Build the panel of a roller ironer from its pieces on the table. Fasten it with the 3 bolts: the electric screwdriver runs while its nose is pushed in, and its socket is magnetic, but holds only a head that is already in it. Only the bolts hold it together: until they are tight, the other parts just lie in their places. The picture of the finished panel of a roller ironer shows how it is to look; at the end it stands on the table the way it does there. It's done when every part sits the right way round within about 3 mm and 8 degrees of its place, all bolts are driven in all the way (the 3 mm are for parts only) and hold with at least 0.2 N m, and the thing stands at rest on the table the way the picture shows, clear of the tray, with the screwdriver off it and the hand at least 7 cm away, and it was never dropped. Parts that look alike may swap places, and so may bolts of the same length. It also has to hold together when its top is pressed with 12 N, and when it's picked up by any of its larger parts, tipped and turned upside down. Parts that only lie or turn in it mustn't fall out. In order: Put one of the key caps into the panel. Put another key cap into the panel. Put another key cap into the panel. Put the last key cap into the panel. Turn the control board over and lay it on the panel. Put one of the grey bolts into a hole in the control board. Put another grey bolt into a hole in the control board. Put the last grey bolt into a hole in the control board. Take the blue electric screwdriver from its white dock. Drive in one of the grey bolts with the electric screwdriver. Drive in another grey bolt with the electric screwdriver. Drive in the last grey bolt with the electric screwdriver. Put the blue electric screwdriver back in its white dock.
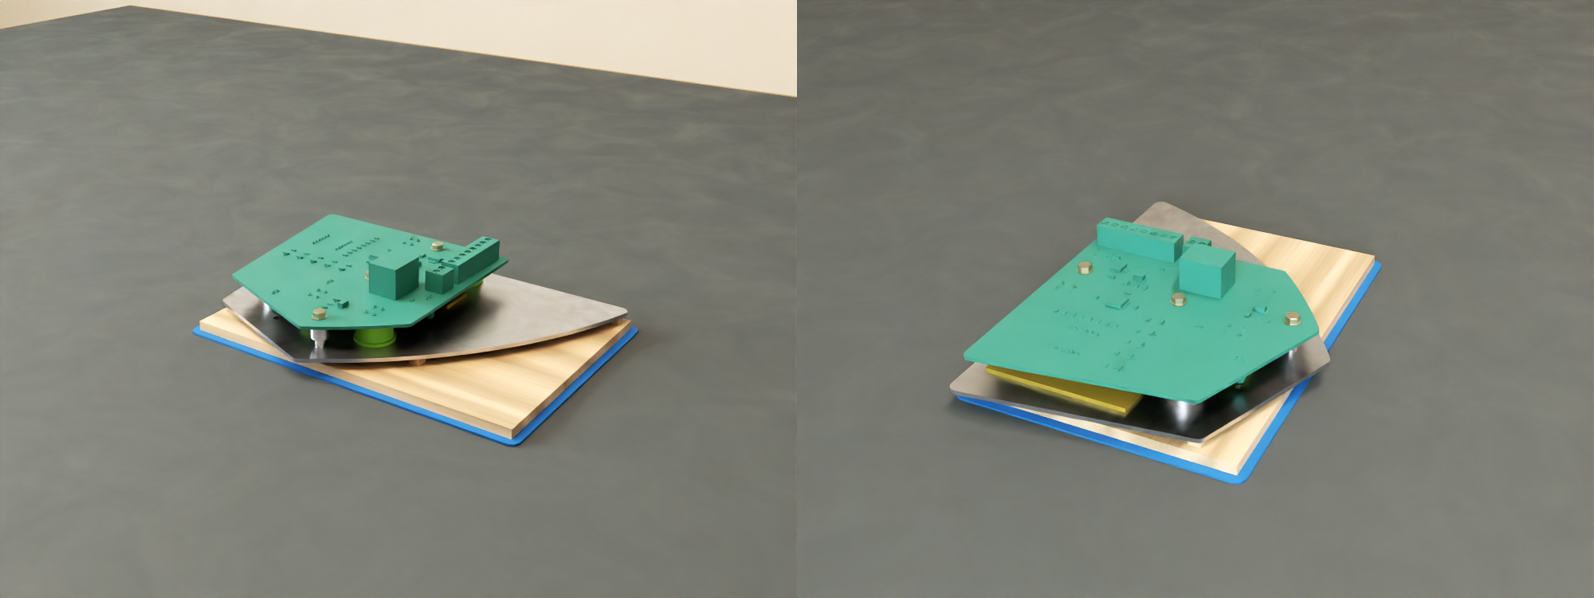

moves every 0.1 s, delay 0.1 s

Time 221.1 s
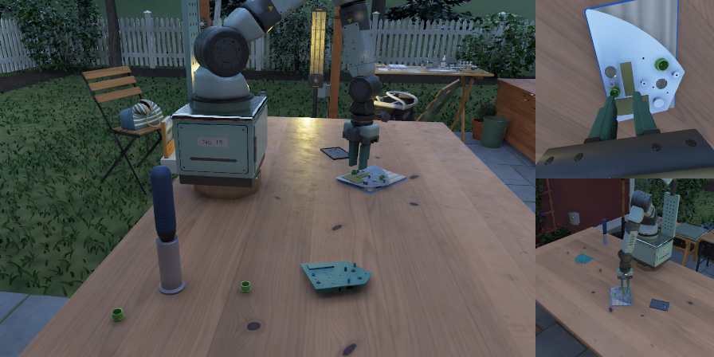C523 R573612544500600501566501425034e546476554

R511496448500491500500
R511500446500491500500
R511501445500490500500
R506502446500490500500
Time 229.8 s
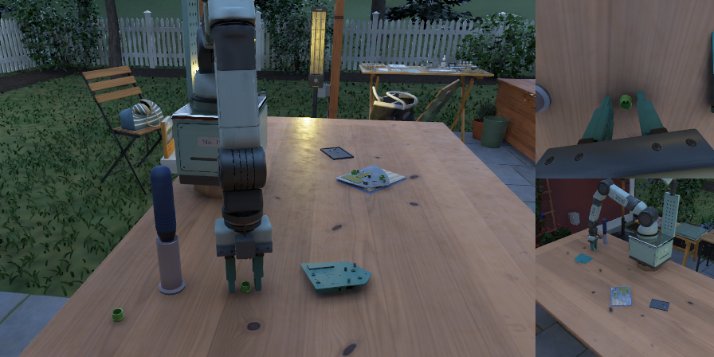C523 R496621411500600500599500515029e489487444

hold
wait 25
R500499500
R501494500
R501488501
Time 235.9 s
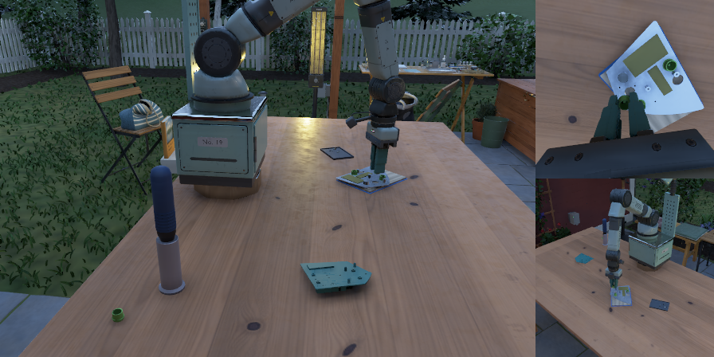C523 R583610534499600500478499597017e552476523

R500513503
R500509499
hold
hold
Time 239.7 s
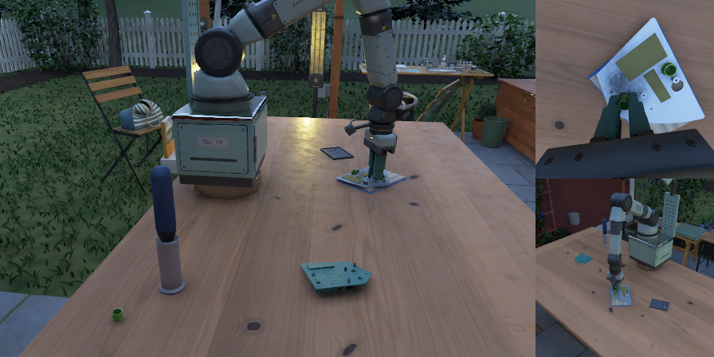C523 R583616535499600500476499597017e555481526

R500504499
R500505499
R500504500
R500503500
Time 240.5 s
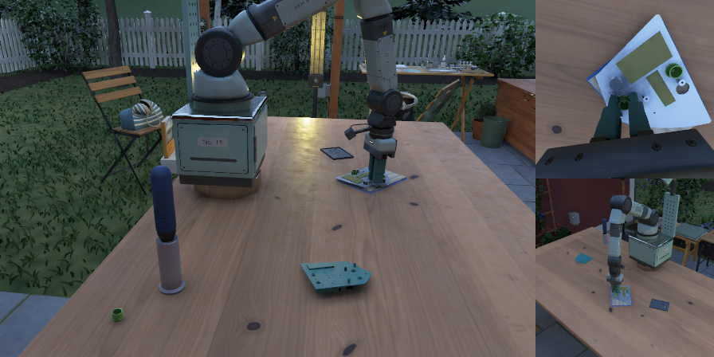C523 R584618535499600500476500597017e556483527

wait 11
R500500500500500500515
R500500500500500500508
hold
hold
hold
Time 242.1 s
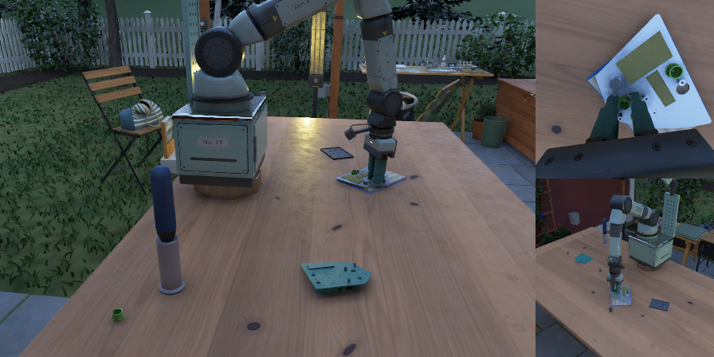C523 R584619535499600500476500597025e556483527

hold
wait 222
R500498500
R499494500
R497487498
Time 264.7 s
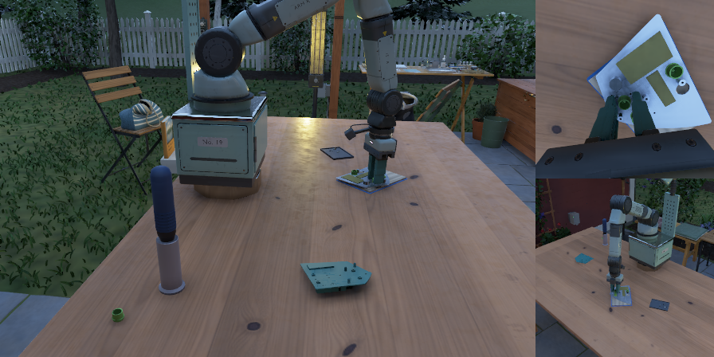C523 R584618535499600500476500597025e556483527

R495482494500501500511
R489483483500503500500
R482487471500505500500
R477494461500506500500
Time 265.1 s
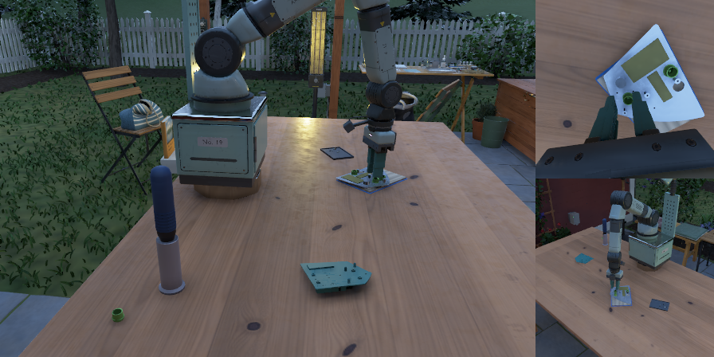C523 R581612532500600500477500597032e552477524

R475497455500507500500
R473500454500507500500
R473500455500507500500
R471500453500507501500
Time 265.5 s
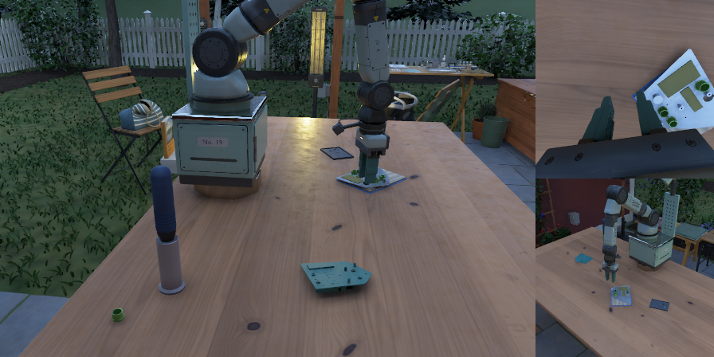C523 R571610515500600500487500599036e549473513

R471499453500507501500
R471498453500507500500
R469498451500507500500
R469499451500508500500
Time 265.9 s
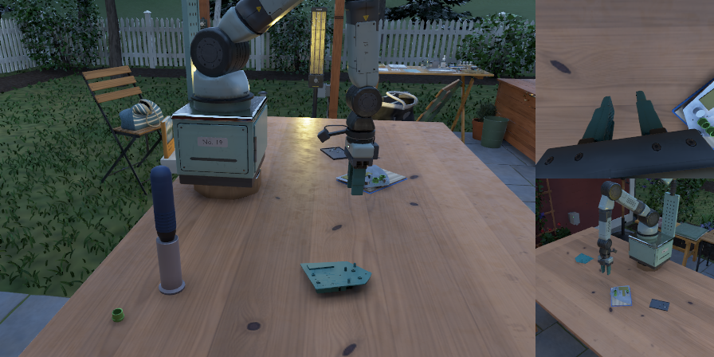C523 R560610495500600500497500600036e543472498

R470501451500508500500
R471501452500507500500
R473500453500507500500
R473501454499507500500
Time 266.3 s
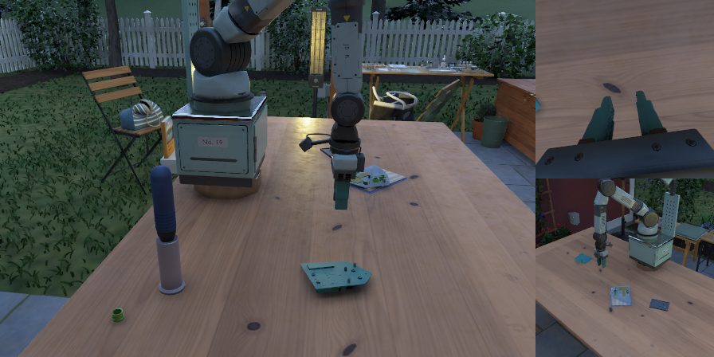C523 R547610475500600501508499600036e532471481

R473503454499507500500
R473502455500507500500
R472501451500508500500
R471499451500508500500
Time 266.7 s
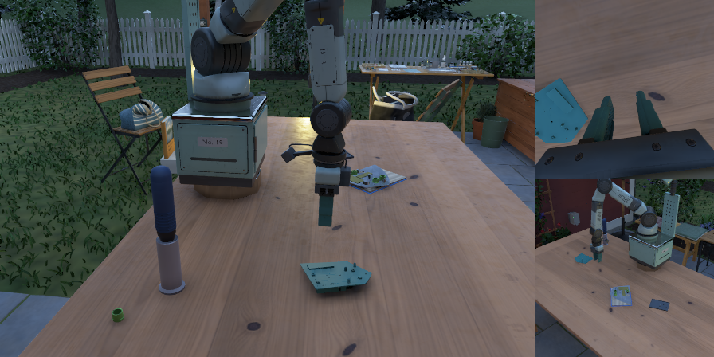C523 R536611456500600501518499598036e519473466

R471499452500507501500
R471499453500507500500e459507476
R470500453500507500500
R470499453499507500500
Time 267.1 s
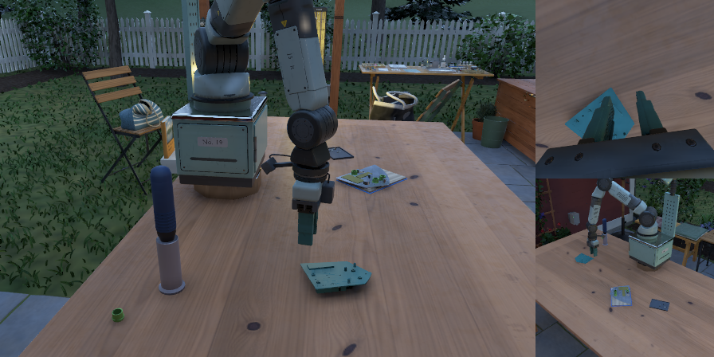C523 R525610436500600501528499596036e503475455

R470499453499507500500
R471501452500507500500
R473503452500507500500e468519484
R473502453500508500500
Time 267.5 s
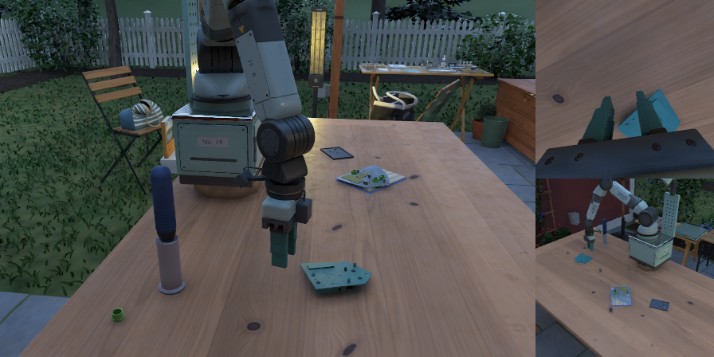C523 R512610416500600501537499593036e488480448

R472499454499508500500
R468498455499507500500
R464500457500507500500
R461501459500507500500
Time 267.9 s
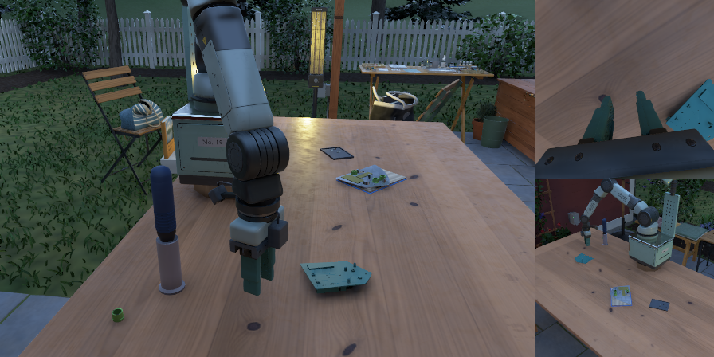C523 R501610397500600500547499588036e477488443

R462501462499507500500
R460500470499507500500
R458500481500508500500
R454499496500508500500
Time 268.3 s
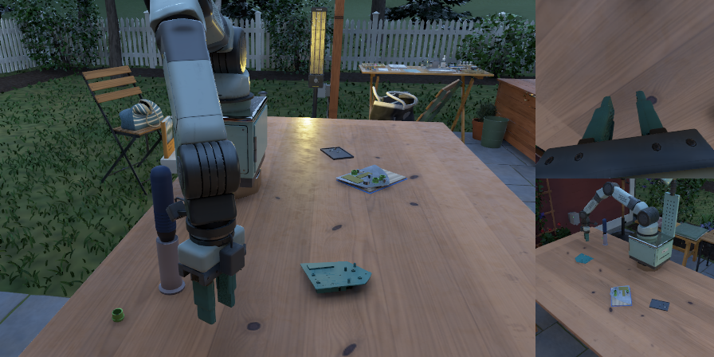C523 R485611381501600501556499583036e467497440

R452500510500507500500
R451501518499507500500
R450502521499507501500e469489512
R453501521500507500500
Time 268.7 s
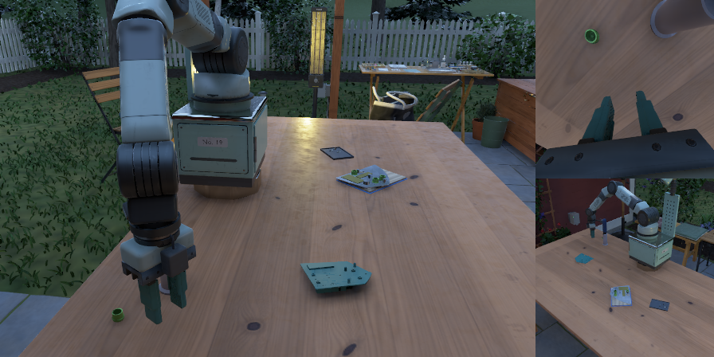C523 R465611383501600500565499576036e456496442

R455501521500506500500
R465500516500505500500
R478499511500503500500
R489499506
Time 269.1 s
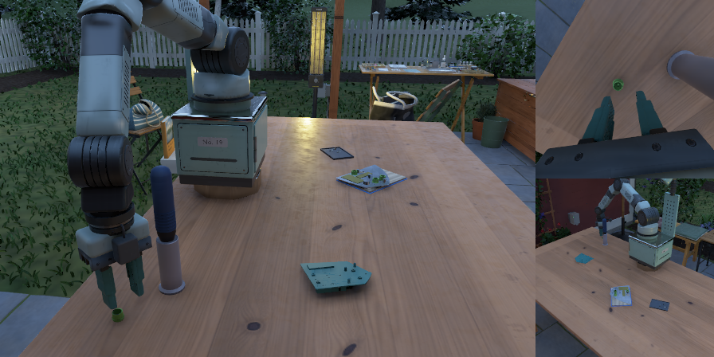C523 R447611391501600500571500570036e445492447

hold
R499500500
hold
hold
hold
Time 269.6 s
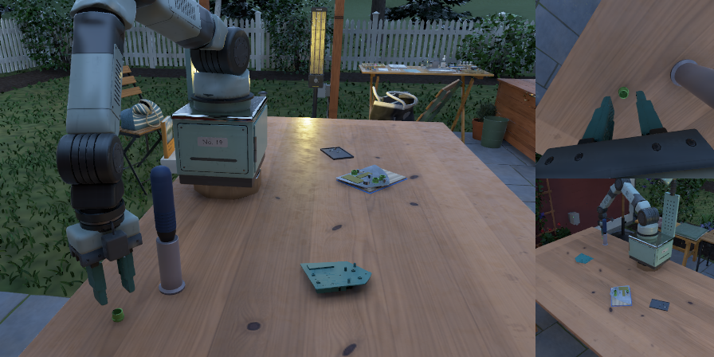C523 R444611392501600500572500570036e443492448

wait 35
R500502499
R500505498501501500500
R500510498
R500514497
R500517497500500501500
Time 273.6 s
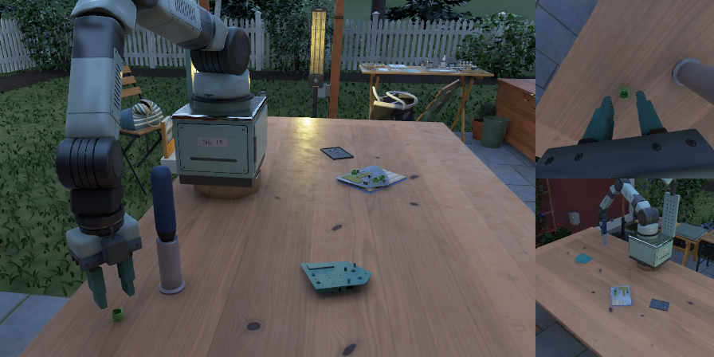C523 R444613392501600501572499569036e443494447

R500516498
R500512499
R499507499
hold
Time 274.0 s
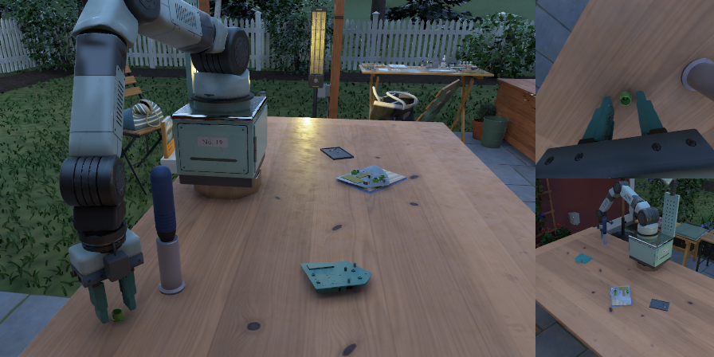C523 R444619391500600501573499569036e444499444

hold
R500500500500500500472
hold
hold
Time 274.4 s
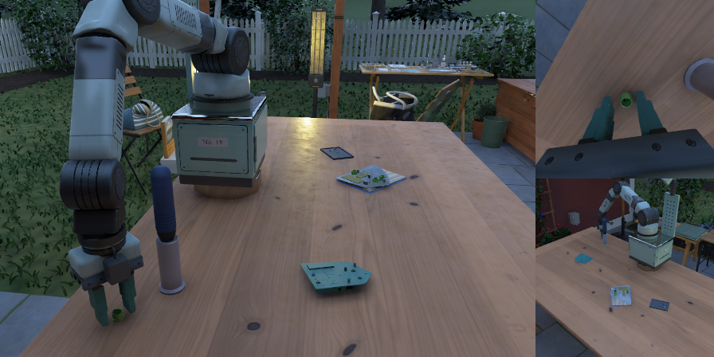C523 R444620391500600501572500569031e444499444

hold
hold
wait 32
R500497500
R500492500
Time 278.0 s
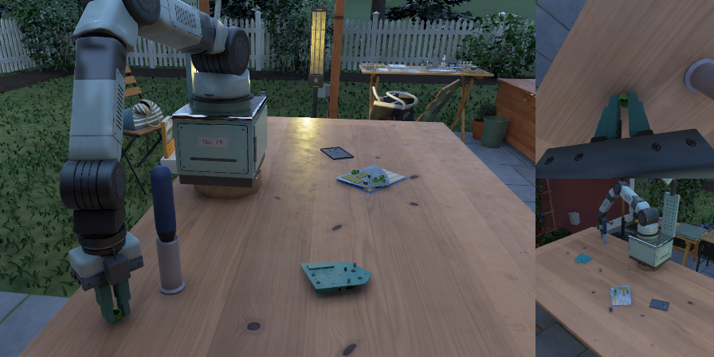C523 R444620391500600501572499569016e444499444

R501485499
R504478498500499500500
R513476496500498500500
R527481491500495500500
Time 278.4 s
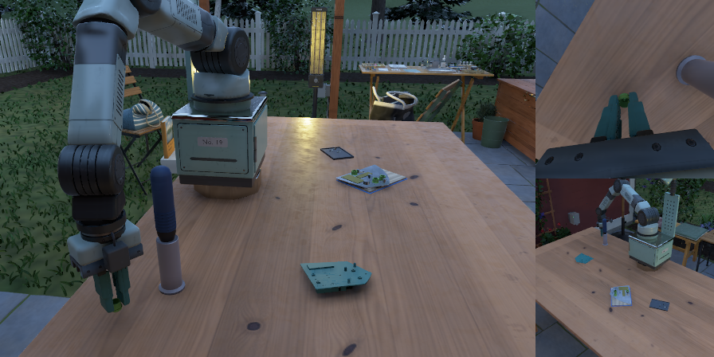C523 R445612390500600500572500570016e444495446

R539489487500493500500
R548495483500491500500
R552499482500490500500
R554500480500490500500
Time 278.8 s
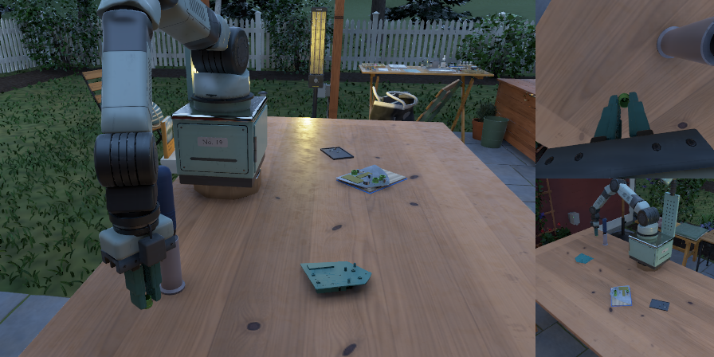C523 R462608385500600501564500577016e453493444

R552500483500490500500e526513490
R550500491500490500500
R547501504500490500500
R543500519499490500500
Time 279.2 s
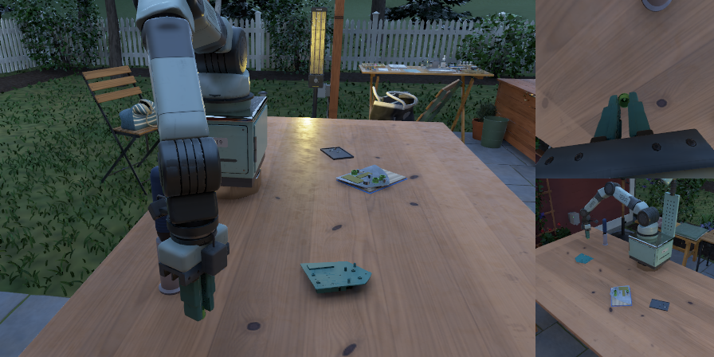C523 R483608380500600501552499585016e464497440

R539499533499490499500
R536498542500490499500
R534499547501490500500
R532500550501490500500
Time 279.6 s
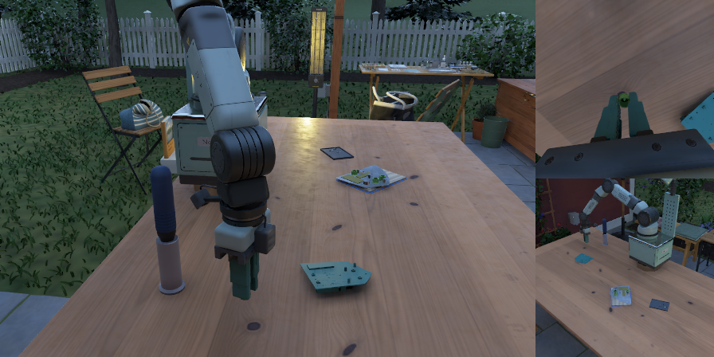C523 R499608394500600500539500592016e473490442

R529500552500490500500
R525500551500491500500
R524500552500490500500
R524500551501490500500
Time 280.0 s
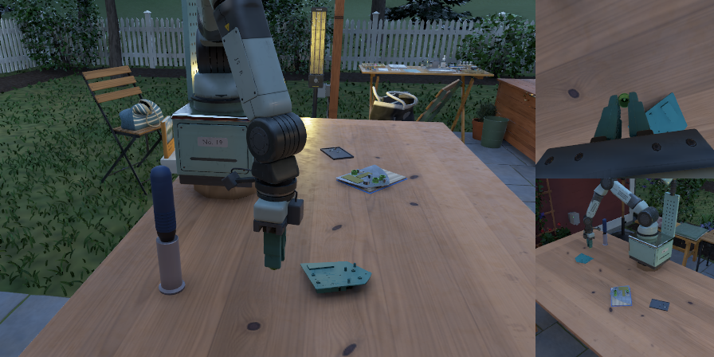C523 R511608415500600500526500596016e484480448

R525500551501490500500
R525499549501490500500
R526499551500490500500
R525499550500490500500
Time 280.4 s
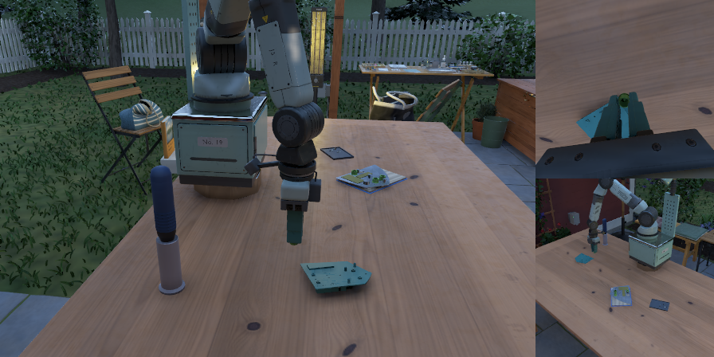C523 R521608436500600500512500599016e497474455

R526500552500490500500
R526499552500490500500
R526500553501490500500
R525500552501490500500
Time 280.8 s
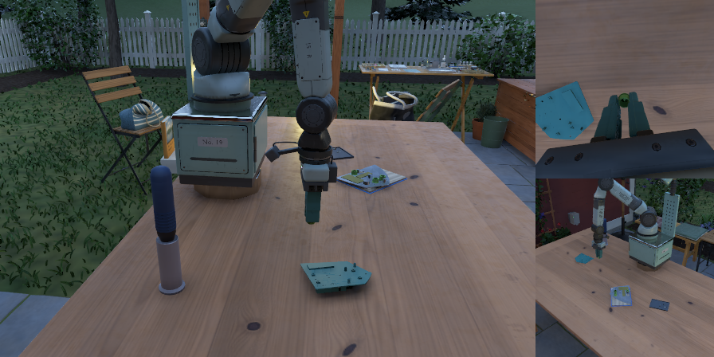C523 R531608458500600500497500600016e515470466

R524501551500490500500
R525500549500490500500
R525500548500490501500
R525500548501490500500
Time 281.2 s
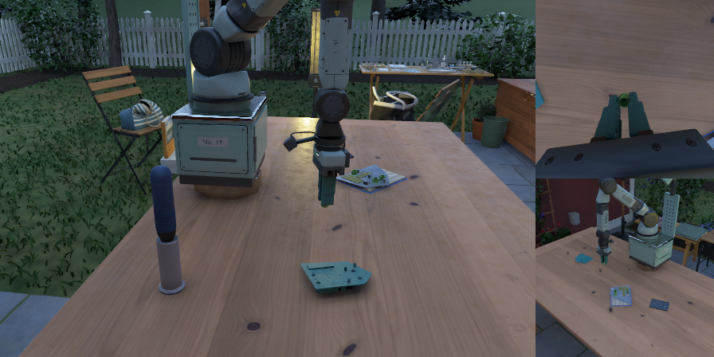C523 R541608478499600500483500599016e531468483

R524500551501490500500
R524499552500490500500
R525498554500490500500
R526499554500490500500
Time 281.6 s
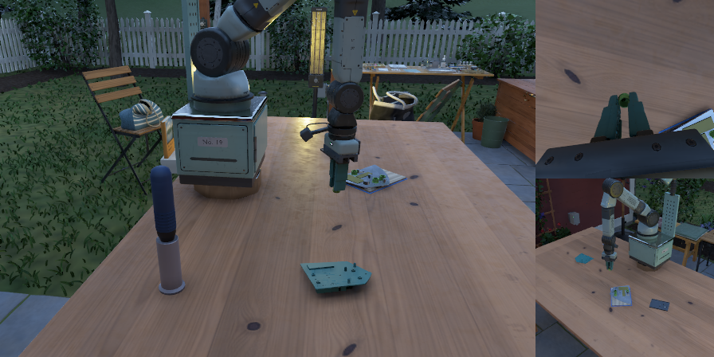C523 R551608500499600500469500595016e541468500

R525500553500490500500
R526500555500490500500
R525500553501490500500
R527500553501490499500
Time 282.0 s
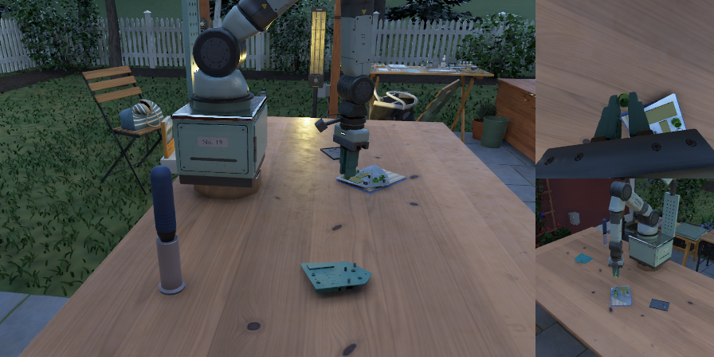C523 R561608522499600499456500590016e546469519

R526501551500490499500
R525501552500490500500e506508527
R522502547500491500500
R521505540500492500500
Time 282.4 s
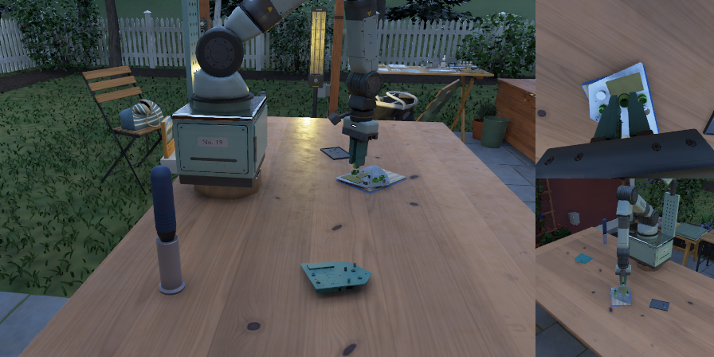C523 R571608544499600500444500583016e548471532

R516511530501494500500
R510516518501496500500
R505516508
R502511502
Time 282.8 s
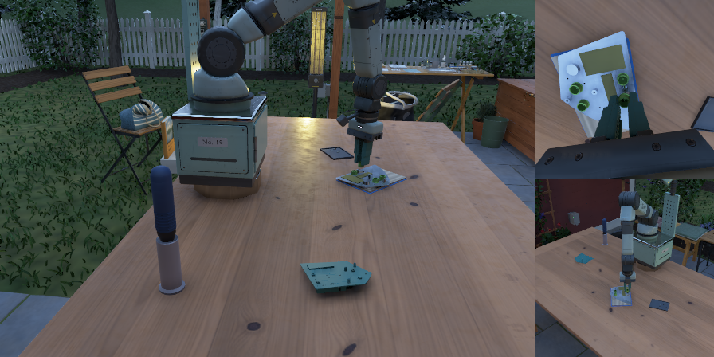C523 R577613554499600500437499578016e552477538

R501506500
hold
hold
hold
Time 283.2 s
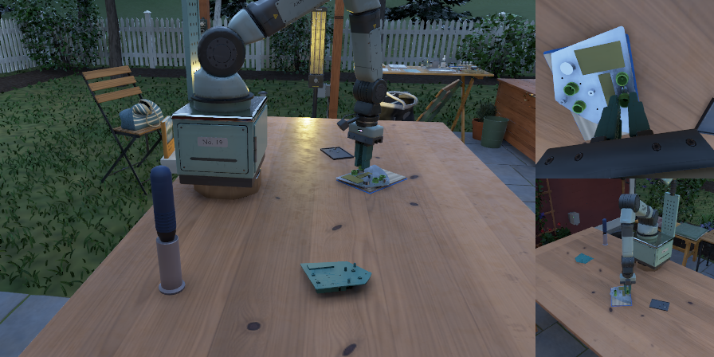C523 R577615555499600500437499578016e553480539

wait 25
R499501501
R500502503
R500504504
R500505504
R499506504
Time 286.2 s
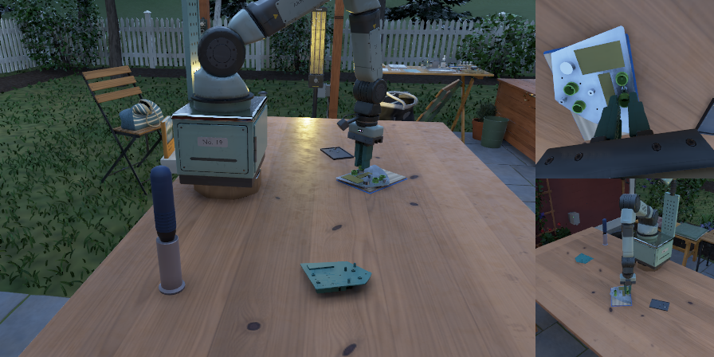C523 R578615555499600499437500578016e553480540

R499506503
R498506502
R499505501500500500500
hold
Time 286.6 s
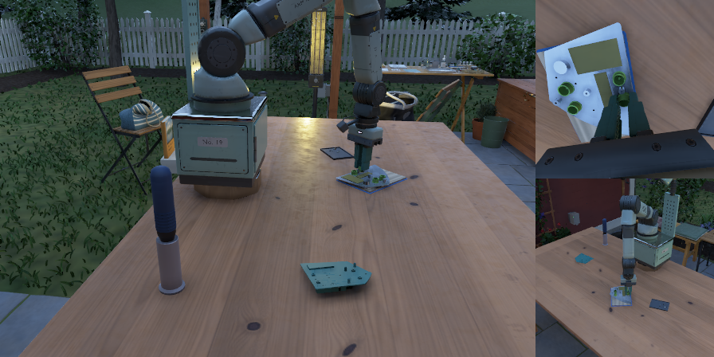C523 R577617556499600500437499578016e554482541

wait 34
R499502500
hold
hold
hold
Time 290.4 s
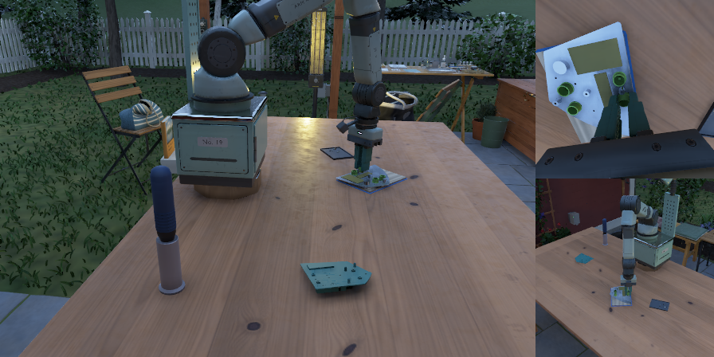C523 R578617556500600500437500578016e554482541

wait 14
R499502500500500500515
R499502500500500500509
hold
R501500500
hold
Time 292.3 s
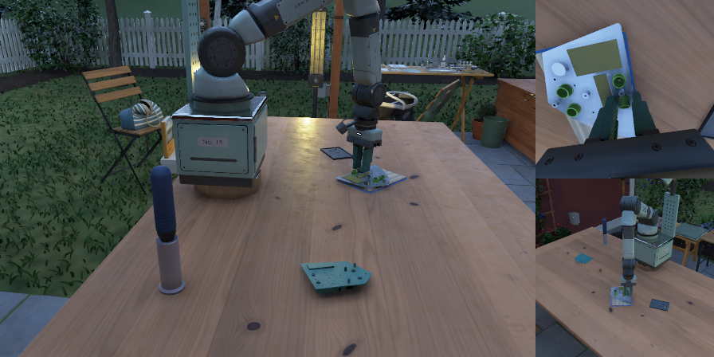C523 R577618556500600500437500578025e554482542

hold
hold
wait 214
R500500500500500501505
R500500500499500502500
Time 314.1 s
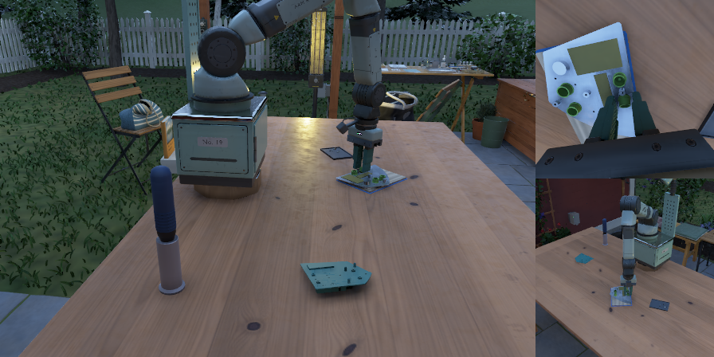C523 R578618556500600500437500578025e554482541

R500500500498500503500
R499499500495499505500
R499498499493499508500
R499498499491499510500
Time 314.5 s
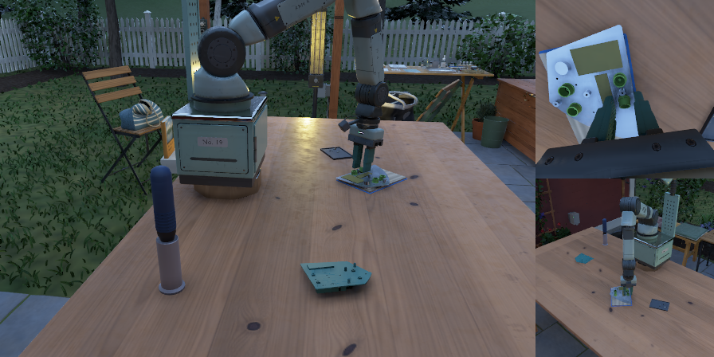C523 R577617556494600495437500577030e554483542

R499498498491500511500
R498498500490500512500
R499498499490500512500
R498498500490500512500
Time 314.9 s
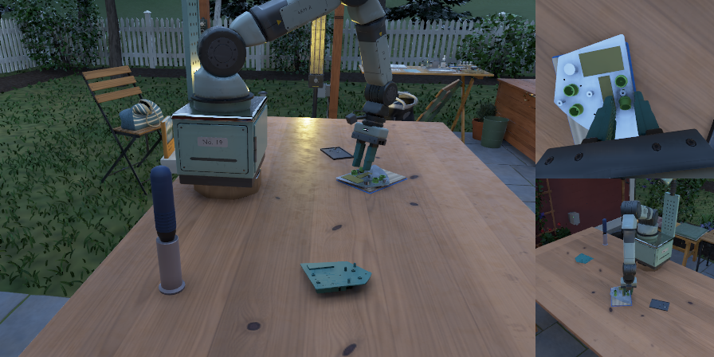C523 R577616555478596482436500577030e556488544

R499498499491500512500
R499499500491500512500
R499499499490500511500
R499500500490500511500
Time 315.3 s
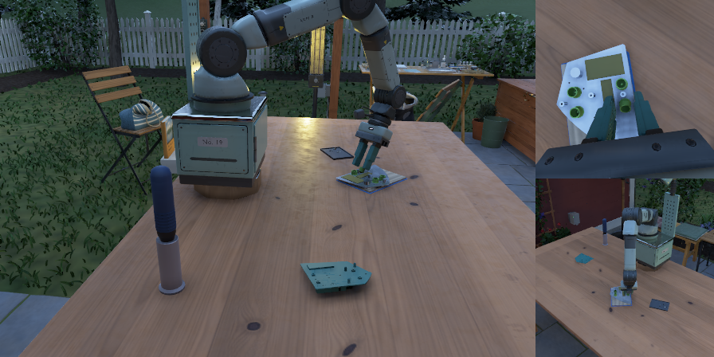C523 R576616555462587470436499577030e559496548

R500500500491500511500
R500500500494500508500
R500500500496500505500
R500500500497500503500
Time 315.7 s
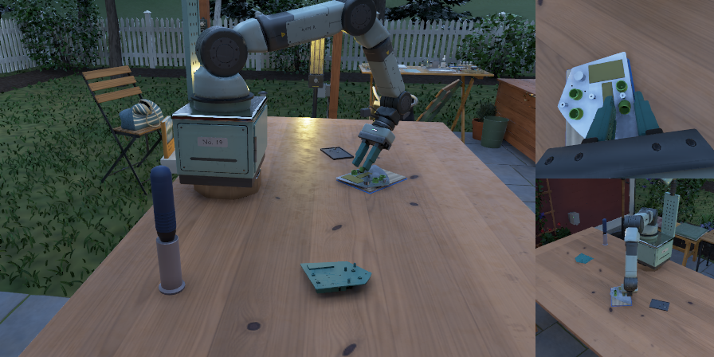C523 R576615555451578460436499577030e561506553

R500500500
hold
hold
hold
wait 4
